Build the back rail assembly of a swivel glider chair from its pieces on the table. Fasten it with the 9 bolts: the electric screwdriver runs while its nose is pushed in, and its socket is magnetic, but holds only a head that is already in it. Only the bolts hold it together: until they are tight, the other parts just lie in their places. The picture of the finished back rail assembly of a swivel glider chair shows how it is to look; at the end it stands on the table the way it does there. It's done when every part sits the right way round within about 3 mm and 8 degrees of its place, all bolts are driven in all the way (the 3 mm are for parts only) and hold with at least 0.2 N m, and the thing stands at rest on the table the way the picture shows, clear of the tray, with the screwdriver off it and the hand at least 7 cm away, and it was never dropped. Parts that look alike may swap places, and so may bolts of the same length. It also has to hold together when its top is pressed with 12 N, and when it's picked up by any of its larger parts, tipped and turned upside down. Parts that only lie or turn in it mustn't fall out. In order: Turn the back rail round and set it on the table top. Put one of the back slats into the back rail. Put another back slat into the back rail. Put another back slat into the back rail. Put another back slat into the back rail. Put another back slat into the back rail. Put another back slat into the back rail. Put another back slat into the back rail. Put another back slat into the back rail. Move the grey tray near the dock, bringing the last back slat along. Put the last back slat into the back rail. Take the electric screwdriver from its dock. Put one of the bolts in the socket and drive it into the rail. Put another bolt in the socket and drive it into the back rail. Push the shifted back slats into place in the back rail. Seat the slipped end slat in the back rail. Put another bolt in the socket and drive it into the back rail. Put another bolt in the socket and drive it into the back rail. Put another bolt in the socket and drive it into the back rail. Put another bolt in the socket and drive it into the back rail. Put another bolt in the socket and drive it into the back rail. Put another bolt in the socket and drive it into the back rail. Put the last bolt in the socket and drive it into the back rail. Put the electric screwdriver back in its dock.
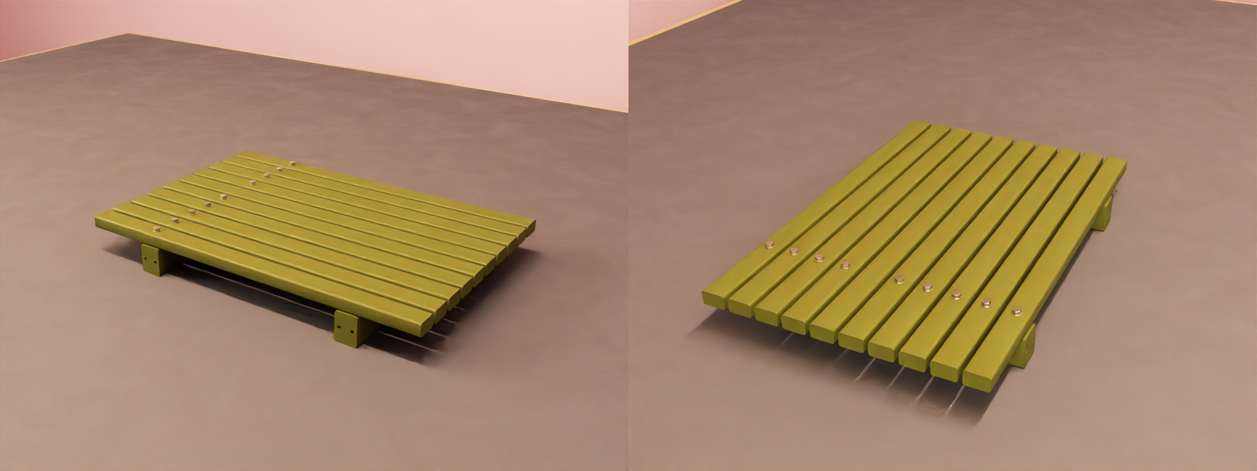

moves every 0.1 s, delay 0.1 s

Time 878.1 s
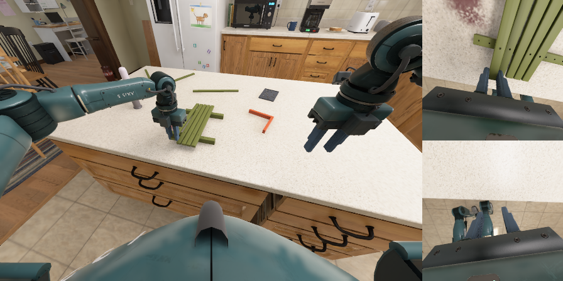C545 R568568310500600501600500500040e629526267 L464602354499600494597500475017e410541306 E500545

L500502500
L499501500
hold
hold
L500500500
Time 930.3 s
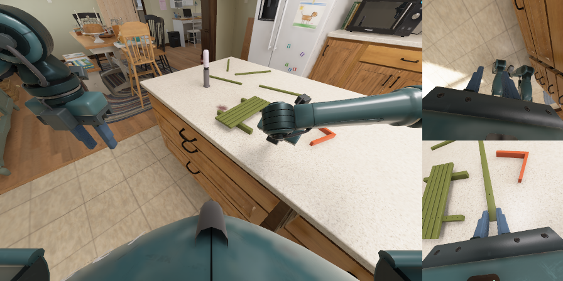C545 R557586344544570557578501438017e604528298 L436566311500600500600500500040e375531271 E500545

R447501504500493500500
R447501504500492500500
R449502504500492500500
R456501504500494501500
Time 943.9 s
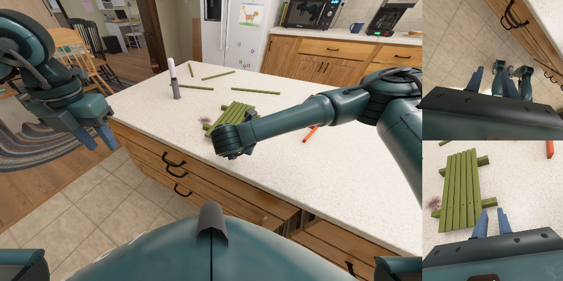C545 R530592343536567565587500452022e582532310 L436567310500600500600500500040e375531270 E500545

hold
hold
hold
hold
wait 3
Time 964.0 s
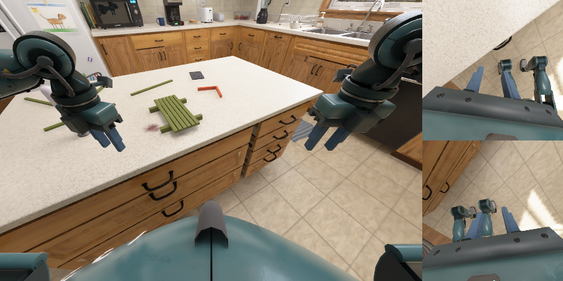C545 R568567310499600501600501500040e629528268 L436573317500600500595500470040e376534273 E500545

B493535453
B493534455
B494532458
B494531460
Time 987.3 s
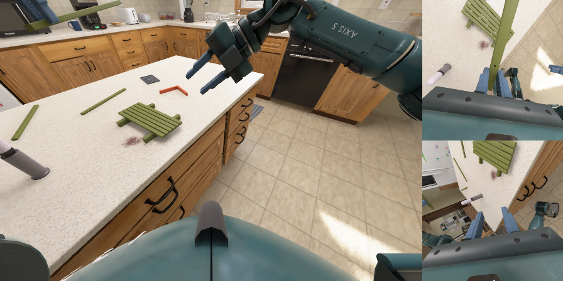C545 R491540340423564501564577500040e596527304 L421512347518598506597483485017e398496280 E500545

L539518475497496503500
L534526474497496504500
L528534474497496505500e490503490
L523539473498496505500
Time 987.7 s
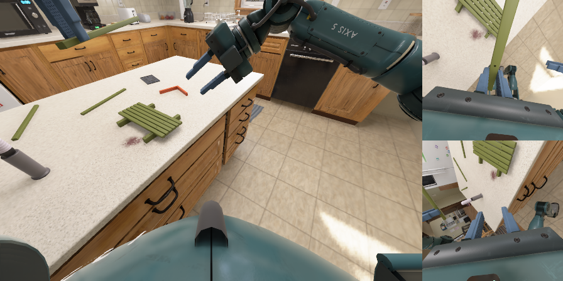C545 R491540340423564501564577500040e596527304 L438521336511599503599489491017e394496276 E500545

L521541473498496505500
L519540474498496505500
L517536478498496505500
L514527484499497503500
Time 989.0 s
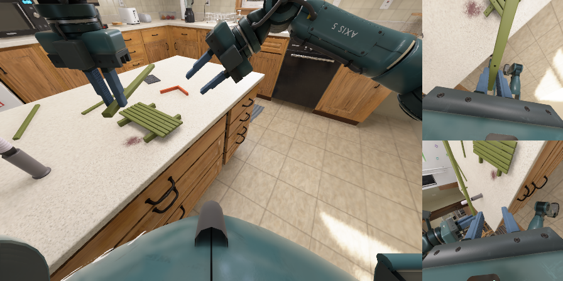C545 R491540340423564501564577500040e596527304 L450544321500600499600500500017e392499275 E500545

B502498539
B502498551
L499500500 B503497560
B504497567
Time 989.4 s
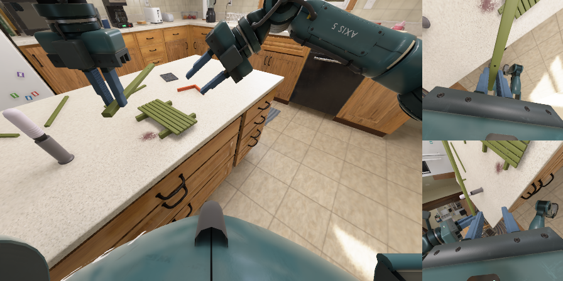C545 R491540340423564501564577500040e596527304 L450544322500600500600500500017e392499275 E500545

B504496573
L500500500 B504496576
B504496578
B504497577
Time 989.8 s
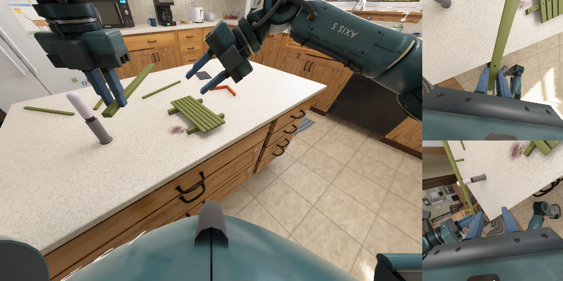C545 R491540340423564501564577500040e596527304 L450544322500600500600500500017e391499275 E500545

B504497575
B503497570
B503496563
B503497554
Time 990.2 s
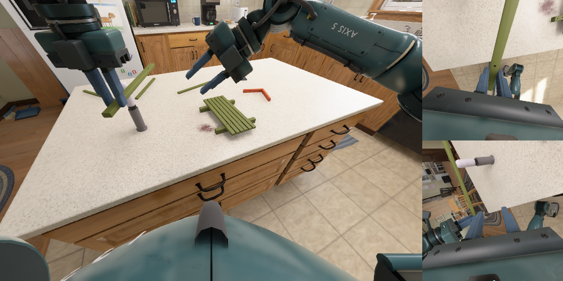C545 R491540340423564501564577500040e596527304 L450544322500600500600500500017e392499275 E500545

B502498544
B502499533
B501499521
hold
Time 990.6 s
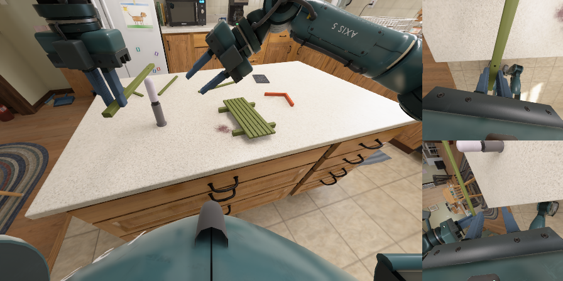C545 R491540340423564501564577500040e596527304 L450544322500600500600500500017e392499275 E500545

hold
hold
hold
hold
hold
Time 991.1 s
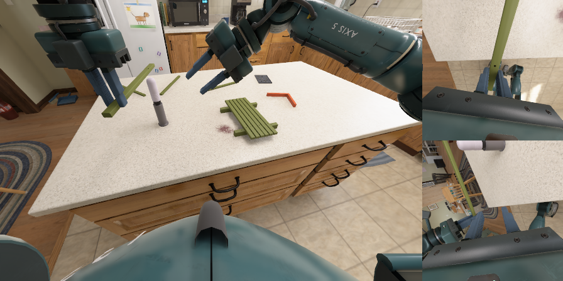C545 R491540340423564501564577500040e596527303 L450544322500600499600500500017e392499275 E500545

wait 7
L504501502500500494500
L511503506500500484500
L518505510500500476500
L522505513500500471500
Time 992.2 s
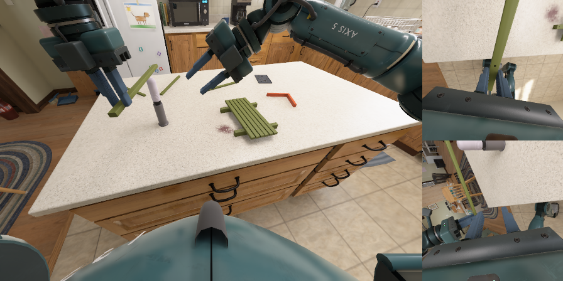C545 R491540340423564501564577500040e596527303 L454545324520598499598480500017e388504275 E500545

L523504513501500468500
L522503513501500467500
L521502513500500467500e485528496
L521501513500499467500
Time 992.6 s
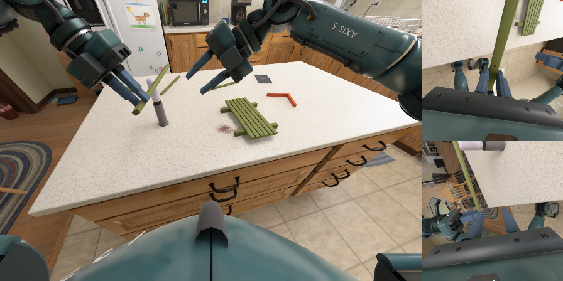C545 R491540340423564501564577500040e596527304 L463546329558582499582442500017e382514274 E500545

L520501513500499468500
L519501513500500468500
L519500514500500467500
L518499514500500467500
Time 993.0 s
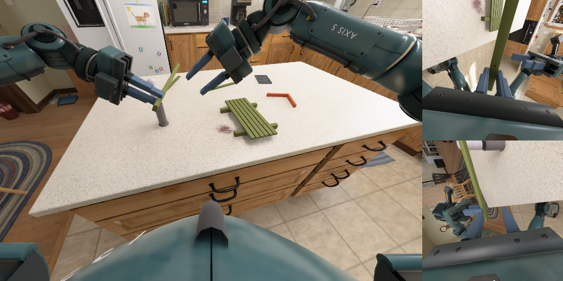C545 R491540340423564501564577500040e596527303 L472547335592540499540408500017e378530275 E500545

L517499513500500468500
L516499513500500468500
L515499513500499468500
L514498513500499468500e515539517
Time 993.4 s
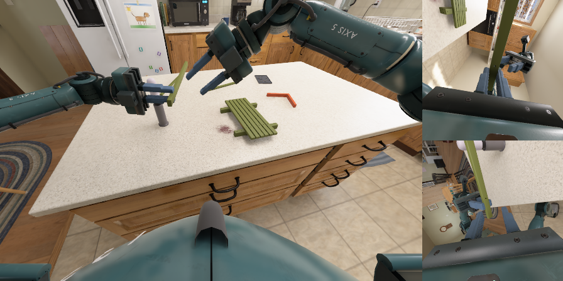C545 R491540340423564501564577500040e596527303 L478546340600500499500400500017e379541279 E500545

L512498513501500468500
L512498513501500467500
L510499512500499469500
L509500510500499473500
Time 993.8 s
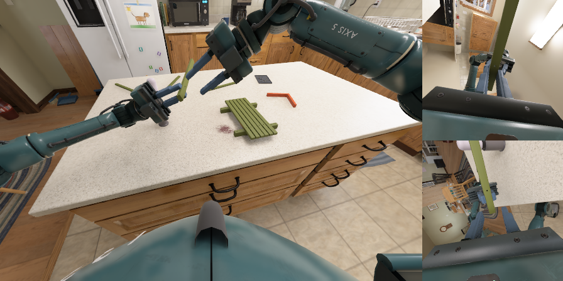C545 R491540340423564501564577500040e596527303 L484546347586449499449414500017e391564288 E500545

L506500507500500482500e522523511
L503500504500500491500
L500499501500500498500
hold
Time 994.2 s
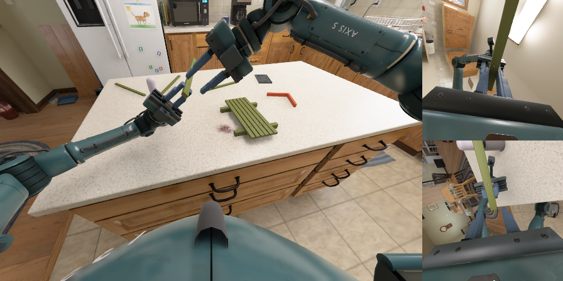C545 R491539340423564501564577500040e596527303 L485545349576435500435424500017e397570290 E500545

L501500499
hold
hold
hold
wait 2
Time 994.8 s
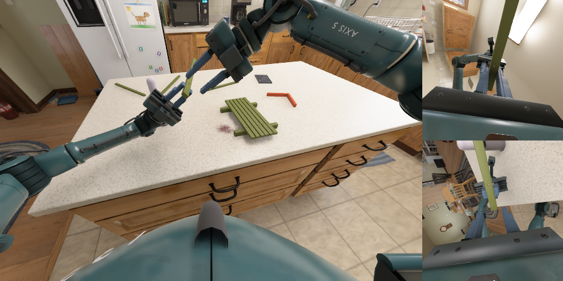C545 R491539340423564501564577500040e596527303 L486545349577436500436423500017e397570290 E500545

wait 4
R500500500500500500503
R496503500
R490509500500500500492
R486512500
R486512499499500500490
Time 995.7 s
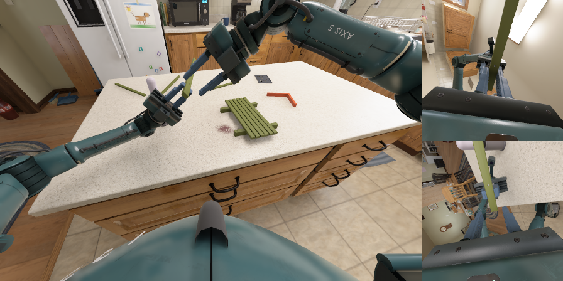C545 R488542340423564501564577500038e594528305 L486545349577436500436423500017e397570290 E500545

R488511500
R490510500
R493506500
hold
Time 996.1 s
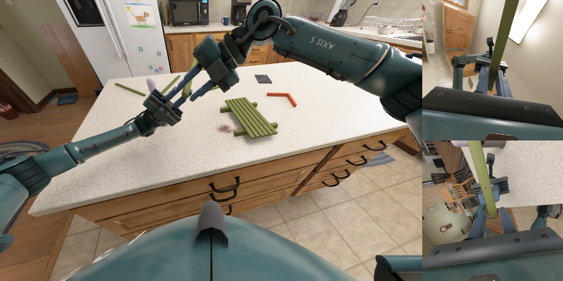C545 R483546340423564500564577500032e591529306 L486545349577436500436423500017e397570290 E500545

R500500500
R500500499500500500468
hold
hold
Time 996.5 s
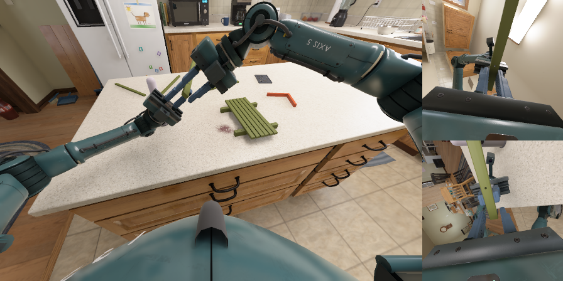C545 R483547340423564500564577500025e591529306 L486545349577436500436423500017e397570290 E500545

hold
hold
hold
hold
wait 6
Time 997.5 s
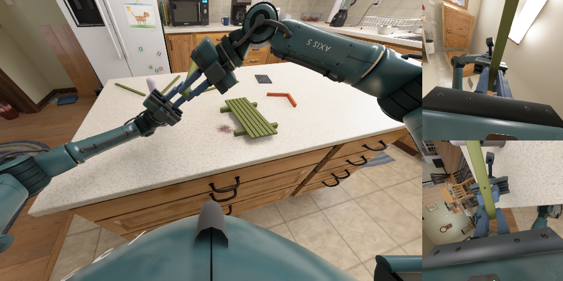C545 R483547340423564500564577499017e591529306 L486545349576435500435424500017e397570290 E500545

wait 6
L500501500500500500517
hold
L500500500
hold
L496502500500500501503
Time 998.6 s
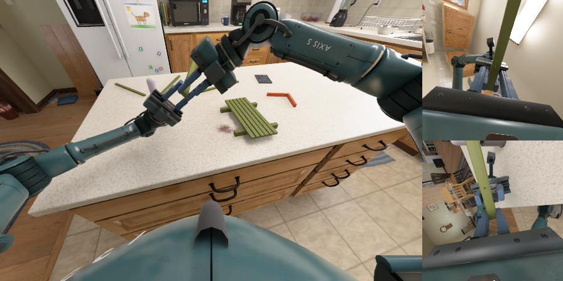C545 R483546340423564500564577499017e591529306 L486545349576435500435424500034e397570290 E500545

L488509500
R504503502501499498500 L480516498500500504503
R514511504501498493500 L475520493500500512500
R526520506501496488500 L475519488500500521500
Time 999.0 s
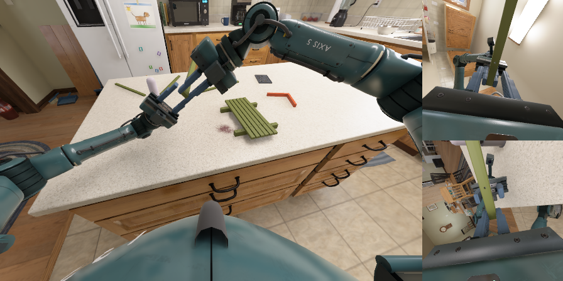C545 R484548340425566499566575501017e591529306 L480550348580439500439420500040e391568286 E500545

R537528509502494483500 L480514484500500528500
R543533511502493480500 L485510483500501531500
R545534512502493478500 L486509482500501532500
R545535512502493477500 L484510481501500533500
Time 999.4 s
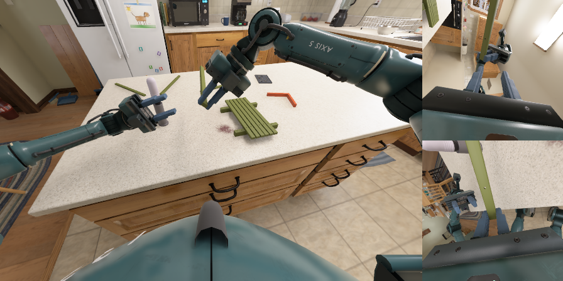C545 R498558343440580496580560507017e593529305 L472555342596471500471404500040e381557279 E500545

R546534512502493477500 L483510481501500533500e483464477
R546534512502493478500 L482509481500500533500
R546533512502493478500 L481509480500501532500
R544533511502493479500 L480510480500501532500
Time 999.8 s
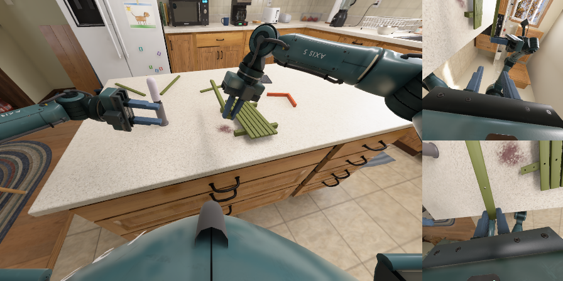C545 R518573348470595493594531517017e592528305 L465559334598519500519402500040e374542269 E500545

R540533511502494481500 L479510481500500533500
R533532510502495484500e497502502 L479509481500500533500
R518527506501497491500 L478508481499500533500
R506520502501499497500 L477507481499500533500
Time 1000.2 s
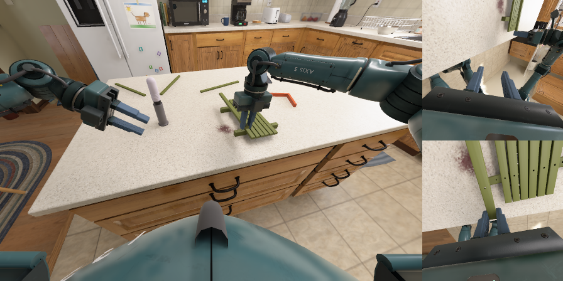C545 R536589353500600494596501527017e591530306 L455564324575566500566425500040e372534262 E500545

R501511500 L476506482500500533500
L476505482500500533500
L476504481500500533500
R500499500500500500500 L477503482499501531500e508482511
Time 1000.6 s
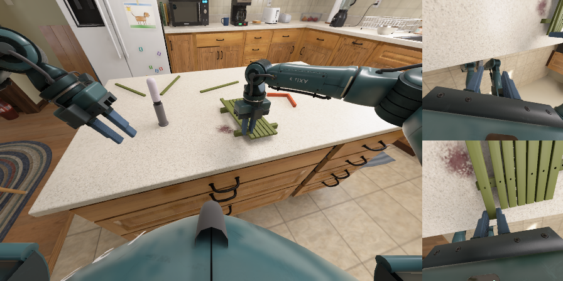C545 R536593353501600494596500527017e591531306 L446567317541591500591459501040e372530263 E500545

L479502485499501527500
L484501488499500521500
L492500493499500511500
hold
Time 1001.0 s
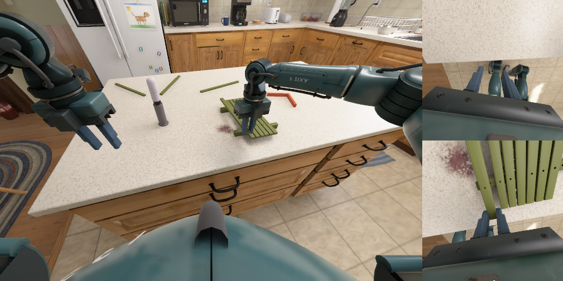C545 R536593353501600494596500527017e591531306 L437567311503600500600497501040e375523267 E500545

L500500500
L500500500500501500500
hold
L500500500500500500500
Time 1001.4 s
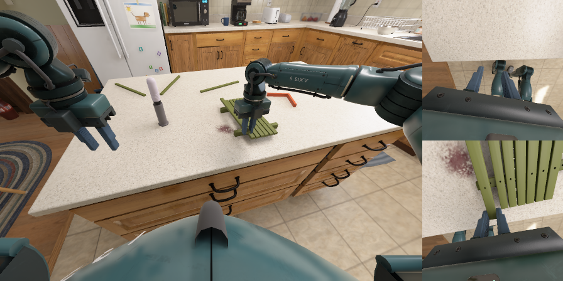C545 R536593353501600494596500527017e591531306 L436567311500600500600500500040e376523268 E500545

hold
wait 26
R501502501
R503504501501500500500
R504505501
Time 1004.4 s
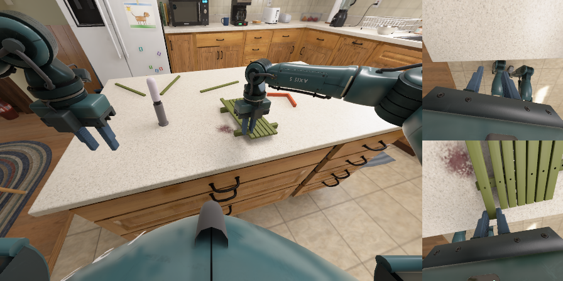C545 R537593354502600494596500527017e591531307 L436567311500600500600500500040e376523268 E500545

R504505500
R503506500
R501506500
R500506500
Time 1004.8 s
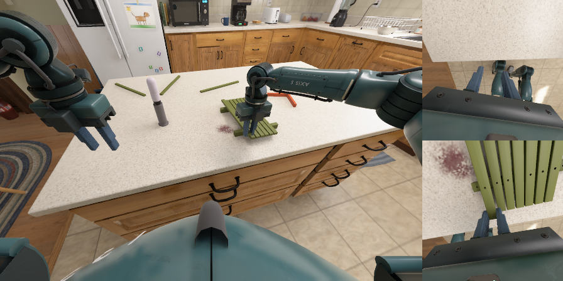C545 R538596354502600494596500527017e592532306 L436567311500600500600500500040e376523268 E500545

R500505500
R500504501
R499503501
R499502500
